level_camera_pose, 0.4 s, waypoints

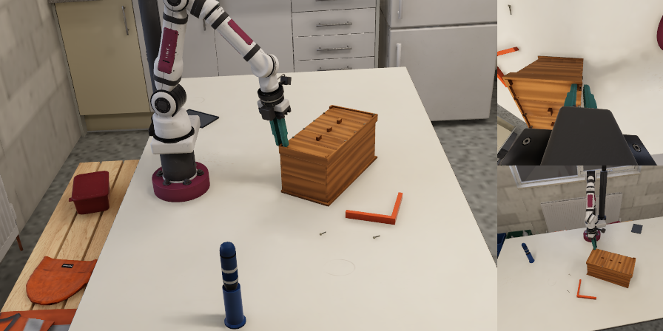R 32 814 1564, 14 98 12, -79 4 61, 12. Camera 975, -4 49 87, 100 8 0
R508703641514598512421504561012

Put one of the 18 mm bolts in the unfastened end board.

R508702641514598511421505561012
